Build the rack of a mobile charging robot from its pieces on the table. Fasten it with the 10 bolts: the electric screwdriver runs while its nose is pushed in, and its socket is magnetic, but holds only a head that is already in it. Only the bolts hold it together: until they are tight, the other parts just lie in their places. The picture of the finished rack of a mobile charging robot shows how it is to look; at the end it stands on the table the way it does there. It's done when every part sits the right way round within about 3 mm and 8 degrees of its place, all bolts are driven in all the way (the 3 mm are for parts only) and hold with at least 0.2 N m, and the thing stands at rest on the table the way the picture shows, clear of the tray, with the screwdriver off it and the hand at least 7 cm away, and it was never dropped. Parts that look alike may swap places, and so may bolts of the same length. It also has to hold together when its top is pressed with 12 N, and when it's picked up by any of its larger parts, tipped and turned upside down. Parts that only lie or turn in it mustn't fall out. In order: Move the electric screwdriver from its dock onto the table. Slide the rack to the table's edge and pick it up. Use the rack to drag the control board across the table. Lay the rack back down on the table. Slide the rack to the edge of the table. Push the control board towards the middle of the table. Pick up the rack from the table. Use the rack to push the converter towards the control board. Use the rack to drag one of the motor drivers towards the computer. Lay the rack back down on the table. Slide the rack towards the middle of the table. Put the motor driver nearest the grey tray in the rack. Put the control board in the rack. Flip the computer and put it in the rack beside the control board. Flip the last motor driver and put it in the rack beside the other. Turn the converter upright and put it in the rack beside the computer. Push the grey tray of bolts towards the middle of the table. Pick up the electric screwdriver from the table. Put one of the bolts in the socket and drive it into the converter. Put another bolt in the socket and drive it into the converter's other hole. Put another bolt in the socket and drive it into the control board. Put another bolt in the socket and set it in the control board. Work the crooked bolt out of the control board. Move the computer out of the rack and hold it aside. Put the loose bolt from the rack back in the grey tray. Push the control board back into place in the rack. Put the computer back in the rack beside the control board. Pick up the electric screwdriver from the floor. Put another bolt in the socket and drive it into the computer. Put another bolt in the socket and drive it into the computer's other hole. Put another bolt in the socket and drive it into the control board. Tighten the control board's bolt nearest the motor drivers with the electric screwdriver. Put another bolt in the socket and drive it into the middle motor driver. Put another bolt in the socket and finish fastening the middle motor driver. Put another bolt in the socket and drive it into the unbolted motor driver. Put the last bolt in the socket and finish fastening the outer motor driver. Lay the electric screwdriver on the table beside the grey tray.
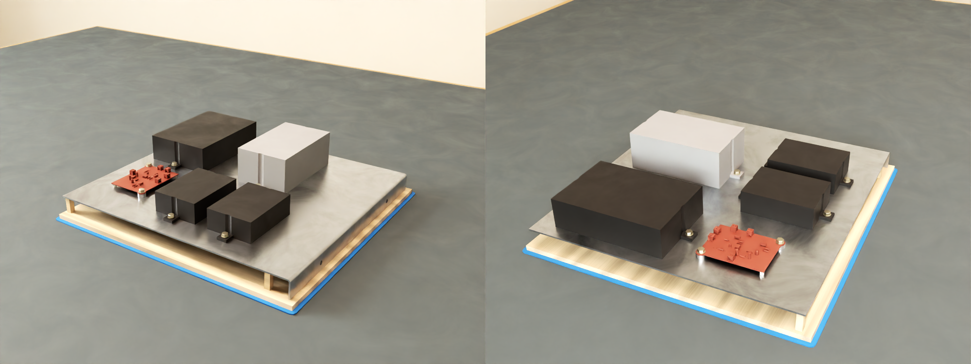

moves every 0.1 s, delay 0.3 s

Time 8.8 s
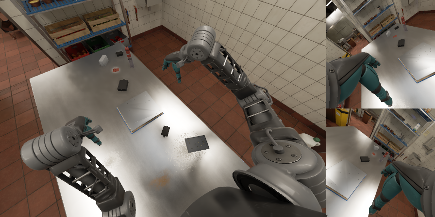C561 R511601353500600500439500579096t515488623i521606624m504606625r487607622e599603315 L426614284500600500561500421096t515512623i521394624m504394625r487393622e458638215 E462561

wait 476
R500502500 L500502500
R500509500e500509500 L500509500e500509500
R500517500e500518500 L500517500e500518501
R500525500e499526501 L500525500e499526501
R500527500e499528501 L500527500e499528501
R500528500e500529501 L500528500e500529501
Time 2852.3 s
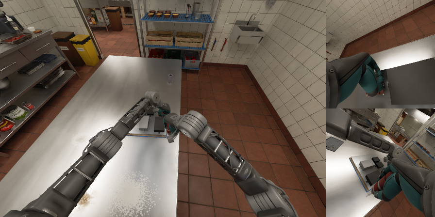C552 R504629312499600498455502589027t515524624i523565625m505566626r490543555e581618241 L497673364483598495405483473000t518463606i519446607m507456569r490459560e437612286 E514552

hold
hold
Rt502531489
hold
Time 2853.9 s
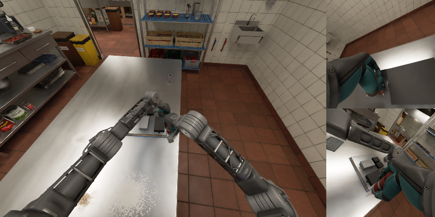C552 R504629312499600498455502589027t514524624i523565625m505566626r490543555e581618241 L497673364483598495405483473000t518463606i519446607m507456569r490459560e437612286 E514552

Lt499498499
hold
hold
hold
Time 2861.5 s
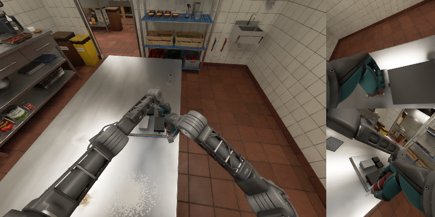C552 R504629312499600498455502589027t516524624i524565625m507566626r490543555e581618241 L497673364475596489407473474000t517462605i519447607m507456569r490459560e445604289 E514552

Rt502531489
hold
hold
Rt503531489
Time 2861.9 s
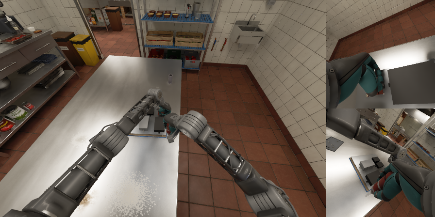C552 R504629312499600498455502589027t516524624i524565625m507566626r490543555e581618241 L497673364475596489407473474000t517462605i519447607m507456569r490459560e445604289 E514552

hold
hold
hold
hold
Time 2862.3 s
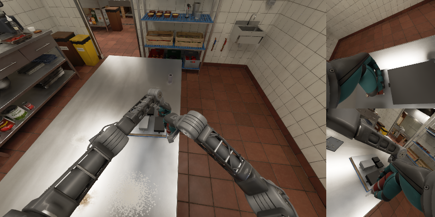C552 R504629312499600498455502589027t515524624i524565625m507566626r490543555e581618241 L497673364475596489407473474000t517462605i519447607m507456569r490459560e445604289 E514552

hold
hold
hold
hold
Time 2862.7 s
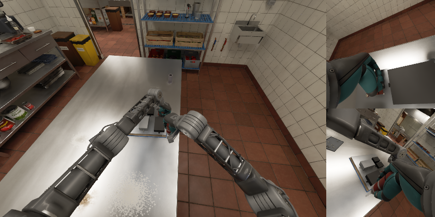C552 R504629312499600498455502589027t515524624i524565625m507566626r490543555e581618241 L497673364475596489407473474000t517462605i519447607m507456569r490459560e445604289 E514552

hold
hold
hold
Rm499484493
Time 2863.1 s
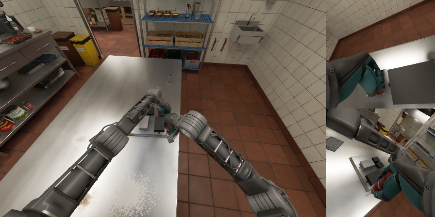C552 R504629312499600498455502589027t515524624i524565625m507566626r490543555e581618241 L497673364475596489407473474000t517462605i519447607m507456569r490459560e445604289 E514552

hold
hold
hold
hold
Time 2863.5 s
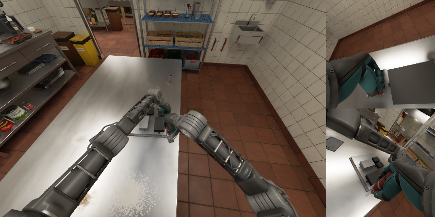C552 R504629312499600498455502589027t515524624i524565625m507566626r490543555e581618241 L497673364475596489407473474000t517462605i519447607m507456569r490459560e445604289 E514552

hold
hold
hold
hold
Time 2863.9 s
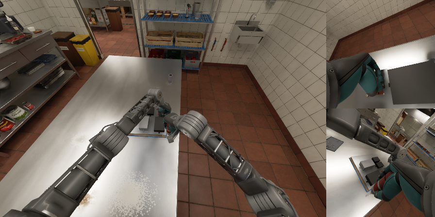C552 R504629312499600498455502589027t515524624i524565625m506566626r490543555e581618241 L497673364475596489407473474000t517462605i519447607m507456569r490459560e445604289 E514552

hold
hold
hold
hold
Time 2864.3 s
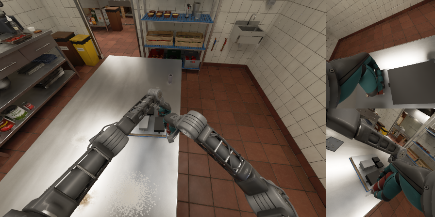C552 R504629312499600498455502589027t515524624i524565625m506566626r490543555e581618241 L497673364475596489407473474000t517462605i519447607m507456569r490459560e445604289 E514552

hold
hold
hold
hold
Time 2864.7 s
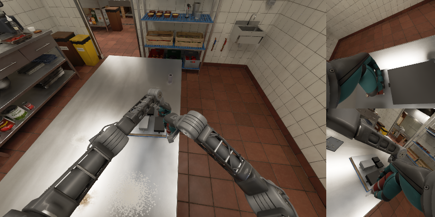C552 R504629312499600498455502589027t515524624i524565625m506566626r490543555e581618241 L497673364475596489407473474000t517462605i519447607m507456569r490459560e445604289 E514552

hold
hold
hold
hold
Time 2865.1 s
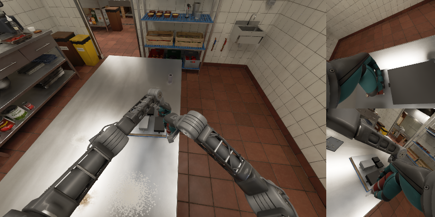C552 R504629312499600498455502589027t515524624i524565625m506566626r490543555e581618241 L497673364475596489407473474000t517462605i519447607m507456569r490459560e445604289 E514552

hold
hold
hold
hold
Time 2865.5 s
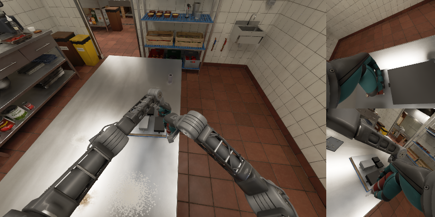C552 R504629312499600498455502589027t515524624i524565625m506566626r490543555e581618241 L497673364475596489407473474000t517462605i519447607m507456569r490459560e445604289 E514552

hold
hold
hold
hold
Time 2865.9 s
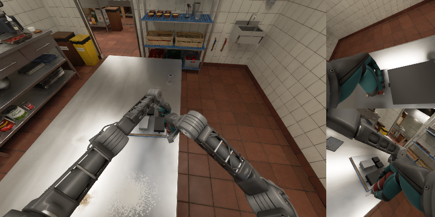C552 R504629312499600498455502589027t515524624i524565625m506566626r490543555e581618241 L497673364475596489407473474000t517462605i519447607m507456569r490459560e445604289 E514552

hold
L498500500
hold
L498500500
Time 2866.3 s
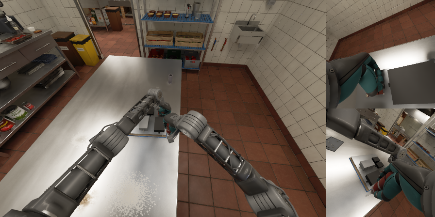C552 R504629312499600498455502589027t515524624i524565625m506566626r490543555e581618241 L497673364475596489407473474000t517462605i519447607m507456569r490459560e445604289 E514552

L498499500
L498499500
L498500500
hold
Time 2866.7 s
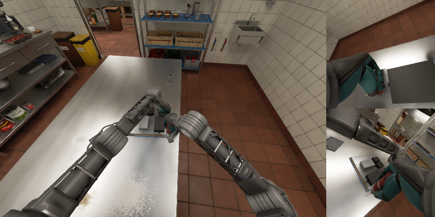C552 R504629312499600498455502589027t515524624i524565625m506566626r490543555e581618241 L497673364475596489407473475000t517462605i519447607m507456569r490459560e444605289 E514552

hold
hold
hold
Lt500499500i500502499
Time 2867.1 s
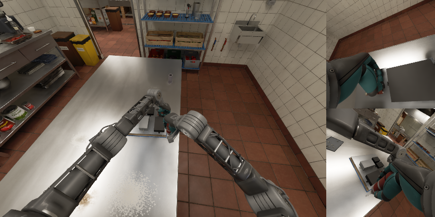C552 R504629312499600498455502589027t515524624i524565625m506566626r490543555e581618241 L496673363475596489407473474000t517462605i519447607m507456569r490459560e443606288 E514552

hold
hold
hold
hold
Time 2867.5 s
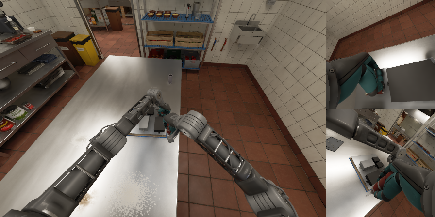C552 R504629312499600498455502589027t515524624i524565625m506566626r490543555e581618241 L496673363475596489407473474000t518462605i519446607m507456569r490459560e443606288 E514552

hold
hold
hold
hold
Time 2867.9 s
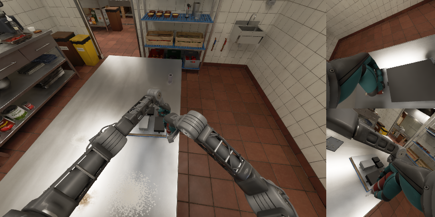C552 R504629312499600498455502589027t515524624i524565625m506566626r490543555e581618241 L496673363475596489407473474000t518462605i519446608m507456569r490459560e443606288 E514552

hold
hold
hold
hold
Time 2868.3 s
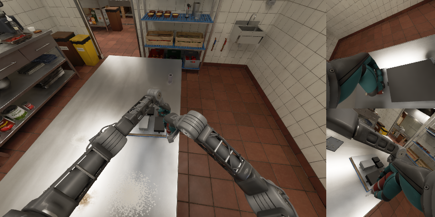C552 R504629312499600498455502589027t515524624i524565625m506566626r490543555e581618241 L496673363475596489407473474000t518462605i519446608m507456569r490459560e443606288 E514552

hold
hold
hold
hold
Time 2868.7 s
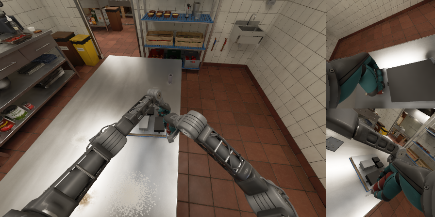C552 R504629312499600498455502589027t515524624i524565625m506566626r490543555e581618241 L496673363475596489407473474000t518462605i519446608m507456569r490459560e443606288 E514552

hold
hold
hold
hold
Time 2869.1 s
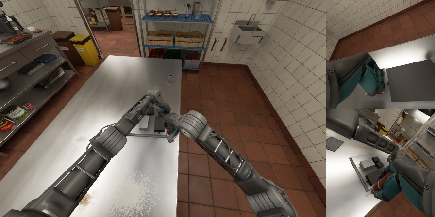C552 R504629312499600498455502589027t515524624i524565625m506566626r490543555e581618241 L496673363475596489407473474000t518462605i519446608m507456569r490459560e443606288 E514552

hold
Li501503499
hold
hold
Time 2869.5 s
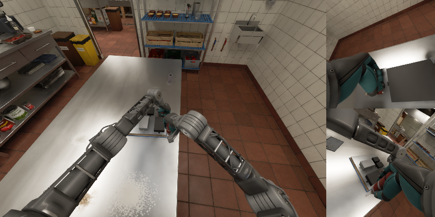C552 R504629312499600498455502589027t515524624i524565625m506566626r490543555e581618241 L496673363475596489407473474000t518462605i519446608m507456569r490459560e443606288 E514552

hold
hold
hold
hold
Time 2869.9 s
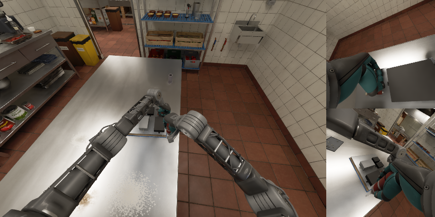C552 R504629312499600498455502589027t515524624i524565625m506566626r490543555e581618241 L496673363475596489407473474000t518462605i520447608m507456569r490459560e443606288 E514552

hold
hold
hold
hold
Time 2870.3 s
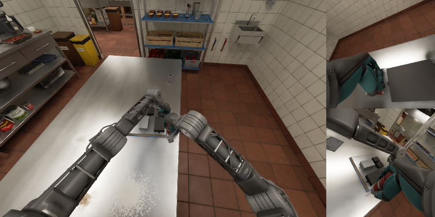C552 R504629312499600498455502589027t515524624i524565625m506566626r490543555e581618241 L496673363475596489407473474000t518462605i520447608m507456569r490459560e443606288 E514552

hold
Li500503498
hold
hold
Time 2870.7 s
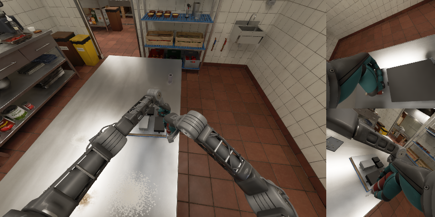C552 R504629312499600498455502589027t515524624i524565625m506566626r490543555e581618241 L496673363475596489407473474000t518462605i520447608m507456569r490459560e443606288 E514552

hold
hold
hold
hold
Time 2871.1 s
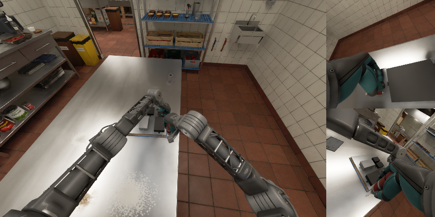C552 R504629312499600498455502589027t515524624i524565625m506566626r490543555e581618241 L496673363475596489407473474000t518462606i519447608m507456569r490459560e443606288 E514552

hold
hold
hold
hold
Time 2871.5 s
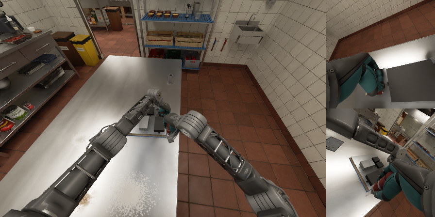C552 R504629312499600498455502589027t515524624i524565625m506566626r490543555e581618241 L496673363475596489407473474000t518462606i519447608m507456569r490459560e443606288 E514552

hold
hold
hold
hold
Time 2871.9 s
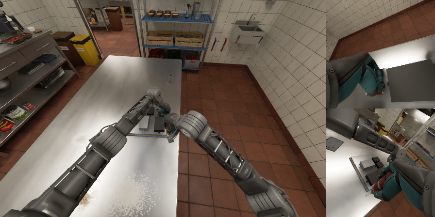C552 R504629312499600498455502589027t515524624i524565625m506566626r490543555e581618241 L496673363475596489407473474000t518462606i519447608m507456569r490459560e443606288 E514552

hold
hold
hold
hold
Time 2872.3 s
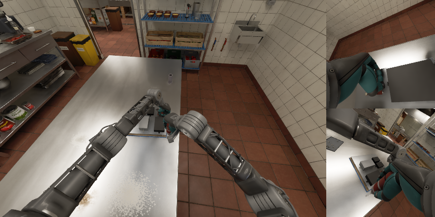C552 R504629312499600498455502589027t515524624i524565625m506566626r490543555e581618241 L496673363475596489407473474000t518462606i519447608m507456569r490459560e443606288 E514552

hold
hold
hold
hold
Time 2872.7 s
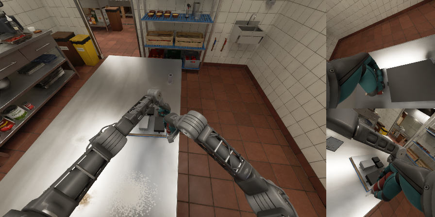C552 R504629312499600498455502589027t515524624i524565625m506566626r490543555e581618241 L496673363475596489407473474000t518462606i519447608m507456569r490459560e443606288 E514552

hold
hold
hold
hold
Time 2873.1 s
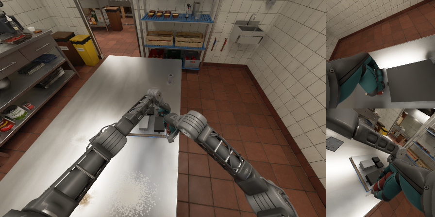C552 R504629312499600498455502589027t515524624i524565625m506566626r490543555e581618241 L496673363475596489407473474000t518462606i519447608m507456569r490459560e443606288 E514552

hold
hold
hold
hold
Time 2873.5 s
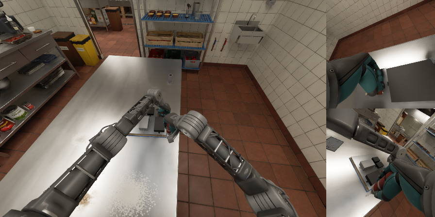C552 R504629312499600498455502589027t515524624i524565625m506566626r490543555e581618241 L496673363475596489407473474000t518462606i519447608m507456569r490459560e443606288 E514552

hold
hold
hold
hold
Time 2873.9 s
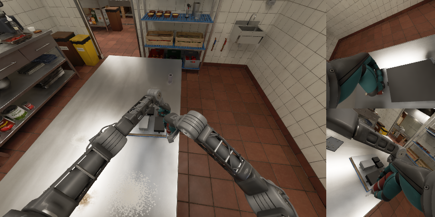C552 R504629312499600498455502589027t515524624i524565625m506566626r490543555e581618241 L496673363475596489407473474000t518462606i519447608m507456569r490459560e443606288 E514552

hold
hold
hold
hold
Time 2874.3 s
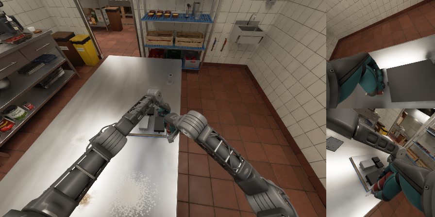C552 R504629312499600498455502589027t515524624i524565625m506566626r490543555e581618241 L496673363475596489407473474000t518462606i519447608m507456569r490459560e443606288 E514552

hold
hold
hold
L500500501
